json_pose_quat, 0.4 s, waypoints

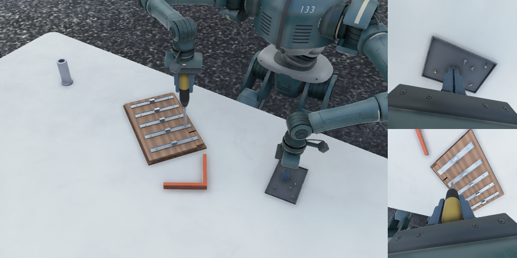R 446 -189 945, -1 0 -100, 50 -87 -1, 33. L 462 198 775, 0 0 -100, 96 27 0, 2. Base. Camera 1266 363 1692, -62 -39 -68, -54 84 1
{"right": {"position": [0.446, -0.189, 0.945], "rotation": [0.002, -0.966, -0.259, 0.004], "gripper": 0.033}, "left": {"position": [0.462, 0.198, 0.775], "rotation": [0.001, 0.606, 0.796, 0.002], "gripper": 0.002}, "base": [0.000, 0.000, 0.000]}

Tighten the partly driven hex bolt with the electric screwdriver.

{"right": {"position": [0.446, -0.189, 0.940], "gripper": 0.000}, "left": {"position": [0.462, 0.198, 0.774], "rotation": [0.002, 0.606, 0.796, 0.002], "gripper": 0.000}}
